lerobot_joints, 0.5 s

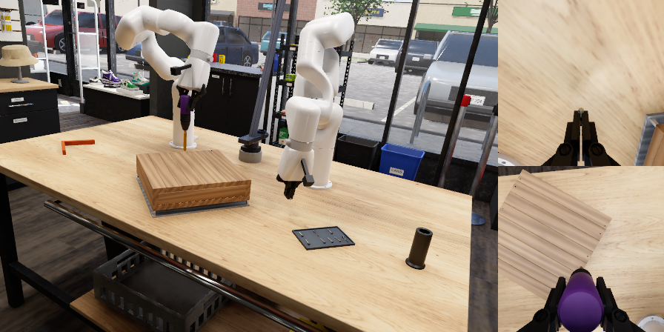R joints 110 -48 -43 140 -53 81 -87, 332 -88 273, 37 -3 -93, -9 -100 -1, 36. L joints -37 -25 39 167 34 38 -159, 324 336 63, -1 -9 -100, 76 -65 5, 2. Camera 1324 738 522, -82 -46 -34, -51 85 9
{"right_j1.pos": 110.5, "right_j2.pos": -48.4, "right_j3.pos": -43.1, "right_j4.pos": 140.0, "right_j5.pos": -53.2, "right_j6.pos": 81.1, "right_j7.pos": -87.3, "right_grip.pos": 41, "left_j1.pos": -37.4, "left_j2.pos": -24.6, "left_j3.pos": 39.1, "left_j4.pos": 167.2, "left_j5.pos": 34.0, "left_j6.pos": 38.3, "left_j7.pos": -159.4, "left_grip.pos": 2}

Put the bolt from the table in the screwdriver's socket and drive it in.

{"right_j1.pos": 110.3, "right_j2.pos": -48.6, "right_j3.pos": -43.7, "right_j4.pos": 140.8, "right_j5.pos": -53.7, "right_j6.pos": 80.4, "right_j7.pos": -87.1, "right_grip.pos": 1, "left_j1.pos": -41.2, "left_j2.pos": -26.9, "left_j3.pos": 34.0, "left_j4.pos": 165.2, "left_j5.pos": 43.7, "left_j6.pos": 50.1, "left_j7.pos": -139.7, "left_grip.pos": 0}
